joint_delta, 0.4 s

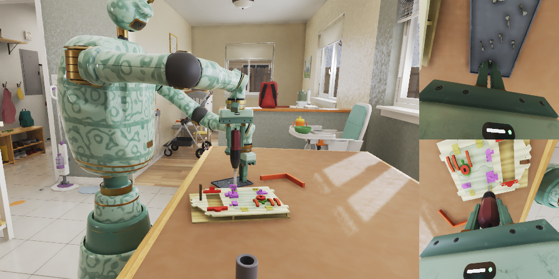R joints 94 19 -94 91 118 -103 -1, 485 -56 203, 1 -1 -100, -96 -26 -1, 34. L joints 53 15 -60 71 79 -107 113, 511 110 15, 0 0 -100, -56 83 0, 8. Torso joints 338. Base. Camera 536 -993 410, -15 97 -20, 99 15 0

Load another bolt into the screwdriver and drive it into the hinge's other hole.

R501500500499502499500490 L500499500498500500499501 B500500500
